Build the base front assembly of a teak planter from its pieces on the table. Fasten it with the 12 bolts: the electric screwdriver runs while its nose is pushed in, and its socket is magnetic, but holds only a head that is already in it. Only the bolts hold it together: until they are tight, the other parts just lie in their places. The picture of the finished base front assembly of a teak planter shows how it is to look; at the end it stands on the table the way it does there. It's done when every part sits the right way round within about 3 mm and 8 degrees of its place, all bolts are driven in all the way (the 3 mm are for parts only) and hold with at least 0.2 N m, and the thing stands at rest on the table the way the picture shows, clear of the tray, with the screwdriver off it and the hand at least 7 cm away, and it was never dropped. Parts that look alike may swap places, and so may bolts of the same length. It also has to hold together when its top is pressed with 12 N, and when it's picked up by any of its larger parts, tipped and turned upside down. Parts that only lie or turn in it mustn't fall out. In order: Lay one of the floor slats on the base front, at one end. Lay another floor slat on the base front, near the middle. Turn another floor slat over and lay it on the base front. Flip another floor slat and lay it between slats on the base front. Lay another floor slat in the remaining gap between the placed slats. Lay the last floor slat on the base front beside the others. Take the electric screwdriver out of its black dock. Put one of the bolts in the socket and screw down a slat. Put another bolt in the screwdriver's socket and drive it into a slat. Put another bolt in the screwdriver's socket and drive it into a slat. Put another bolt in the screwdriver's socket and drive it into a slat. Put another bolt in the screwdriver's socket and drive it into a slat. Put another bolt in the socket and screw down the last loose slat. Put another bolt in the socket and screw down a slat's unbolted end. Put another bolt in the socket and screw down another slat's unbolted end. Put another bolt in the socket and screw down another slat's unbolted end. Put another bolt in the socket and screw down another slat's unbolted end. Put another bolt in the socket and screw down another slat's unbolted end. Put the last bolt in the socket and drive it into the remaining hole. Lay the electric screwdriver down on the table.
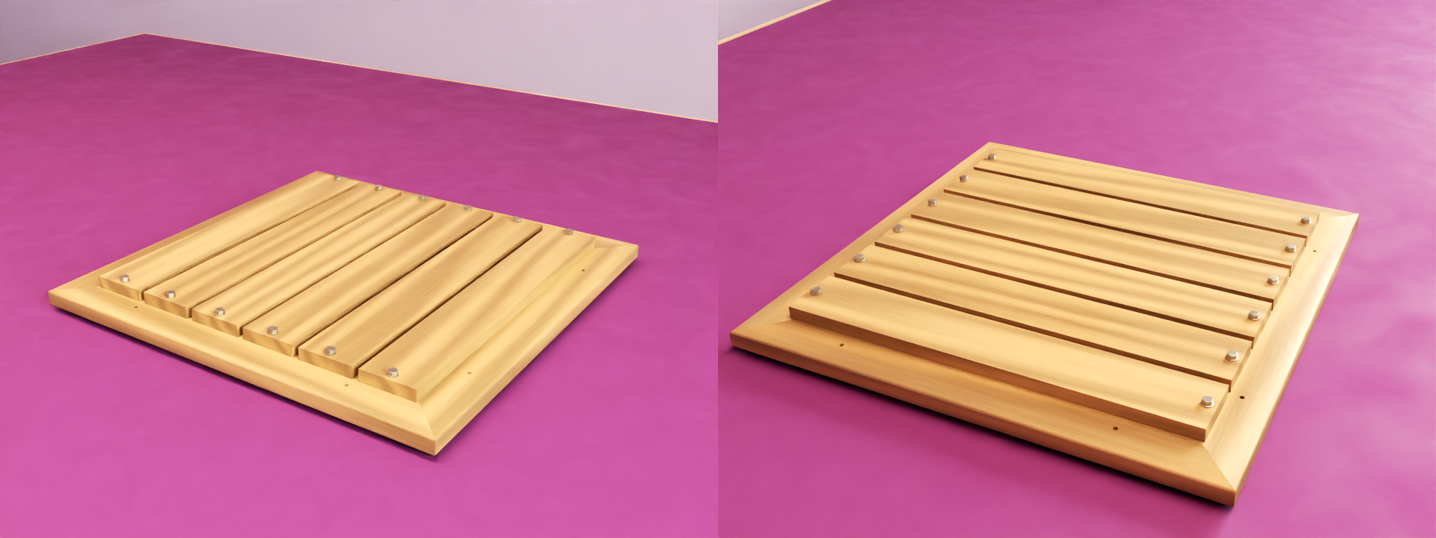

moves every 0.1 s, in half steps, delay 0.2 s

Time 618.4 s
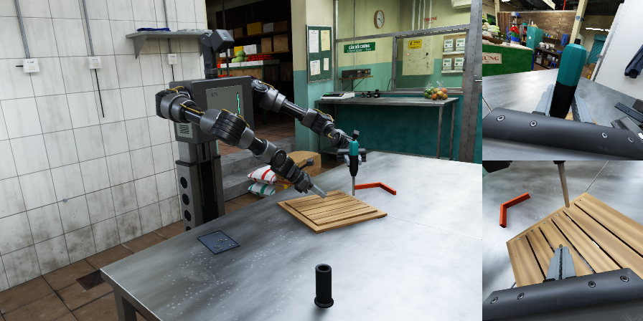C514 R576629595577564500495505400002e485546557 L598591580481501402402500519032e598575710

R458496528521472479500 L396462509
R448492514518472469500e409568461 L394462510
R441486499512474459500e393580466 L394462510
R438482482506480452500 L397464511
R436476468499486450500 L397466511
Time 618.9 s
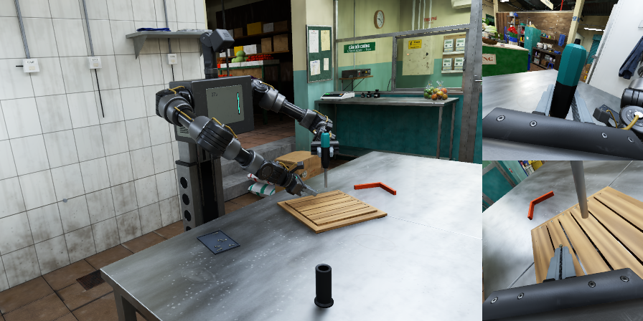C514 R565627601583549527520519404002e465559547 L569581583481501402402500519032e596578713

R442472461494492454500 L411472509
R448472462490498461500 L431486507
R459476469491500469500 L458504505
R470482478494502479500 L480522502
R483490486496500487500 L494524502
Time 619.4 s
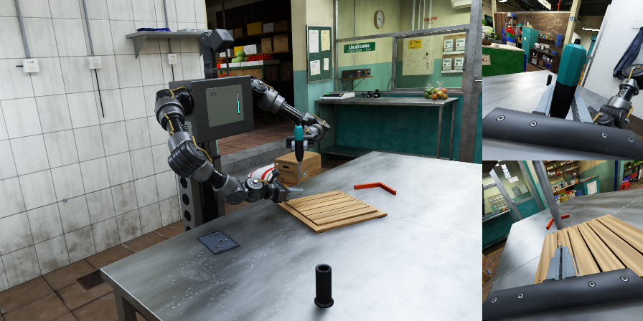C514 R551621593593517534533505406002e445569543 L547575585481501402402500519032e592584709

R494496494498500494500
R499498498
L500498500
hold
hold
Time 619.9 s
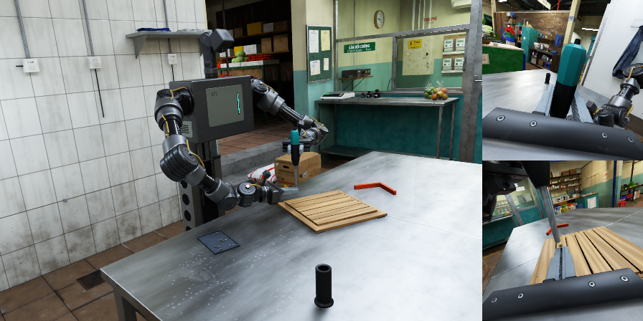C514 R548619590594510533533500406002e442570543 L546579586481501402402500519032e590586709

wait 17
L499500498
L501504496
L501506497
L502506499
L500504500
L498504501
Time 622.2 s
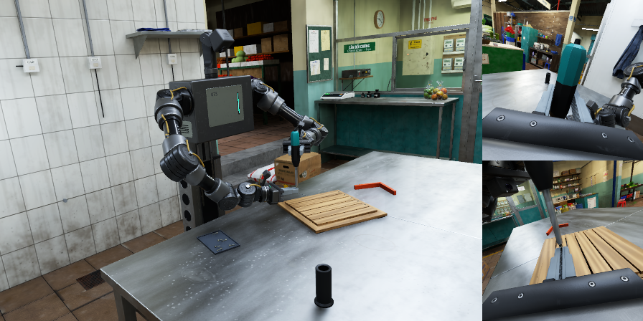C514 R548619590594510533533500406002e442570543 L546580585481501402402500519032e590586709

L498502501
hold
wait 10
L500502500
L500506500
L500510500
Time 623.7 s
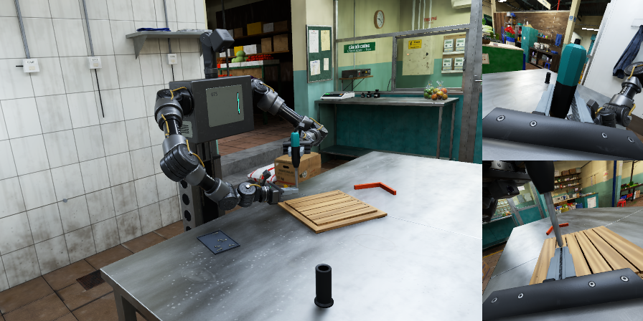C514 R548619590594511533533500406002e442570543 L546581585481501402402500519032e589587709

L498512501
L498512501
L500512500e500500500
hold
hold
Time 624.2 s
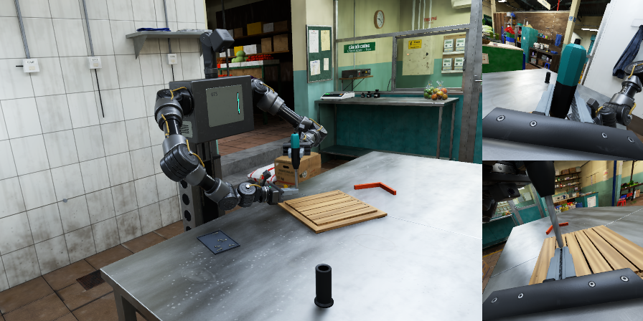C514 R548619590594511533533500406002e442570543 L546582585480501402402500520032e589587709

L500502500
R499494503 L498500501
L498496501
L500496500
L500496500
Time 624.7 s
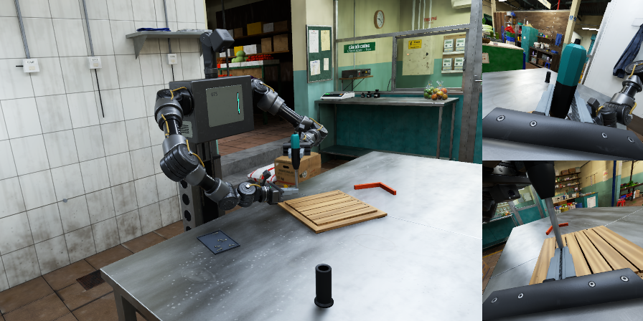C514 R548619590594511533533500406002e442570543 L546582585481501402402500519032e589587709

hold
hold
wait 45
R500500500500500500514
R500500500500500500508
hold
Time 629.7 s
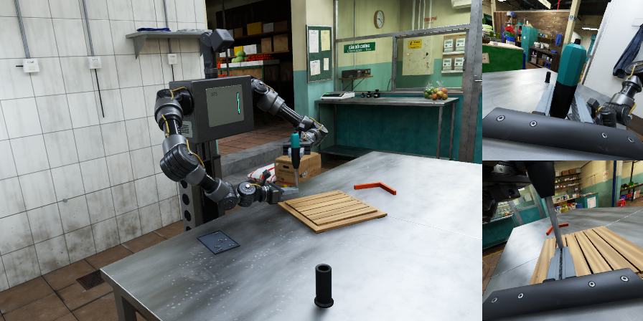C514 R548619590594510533533500406002e442570543 L546582585481501402402500519032e590586709

hold
R496500501
R482498497 L500488500
R466498492 L502480499
R450500486499498509500e445488484 L513480496
R439506485498492520500 L527490494
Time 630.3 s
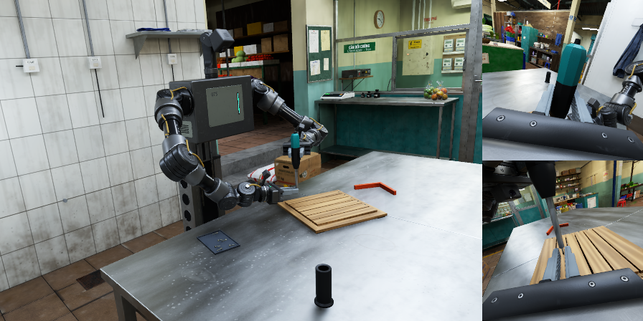C514 R546619590594511533533500406010e439570542 L546581585481501402402500519032e590586709

R440512489494488533500 L549502489
R447518498491484547500e477422467 L567510486
R439520494486482557500e475412468 L582512481
R422518484483482562500e473410473 L588514481
R403514469480486563500 L588514479
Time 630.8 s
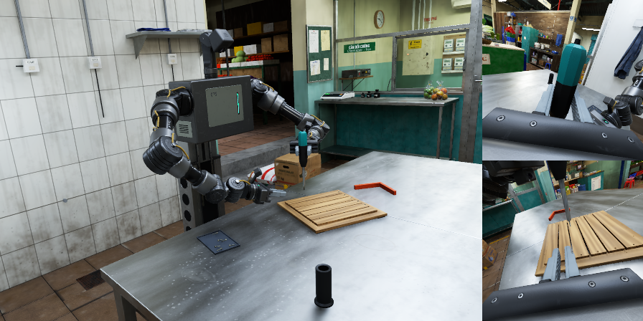C514 R532622587585536539540505409010e429555535 L557580582481501402402500519032e594581710

R391512458477488561500e480408481 L586512480
R388510449475492556500 L586514482
R390508442474494552500e481432493 L590512481500498500500
R391506437473494548500e482448497 L590512481
R392506435474496546500 L588512479
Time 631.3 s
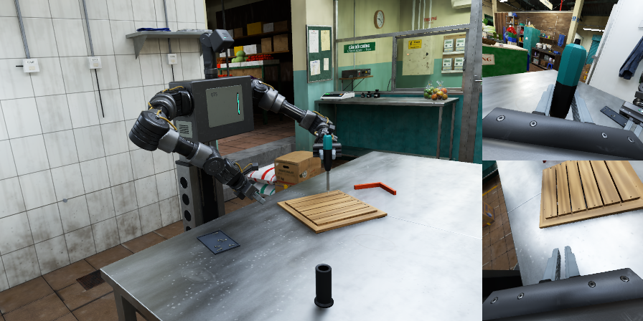C514 R506625578552578535545510411010e422534531 L580585577481501402402500519032e597576708

R394506434473498542500 L588516479
R397504429471498540500e490472501 L592512478
R399506431470498539500 L588516481e501482456
R405506429471500536500e492492500 L582514481
R424512442477500528500e494508500 L566514484e490480453
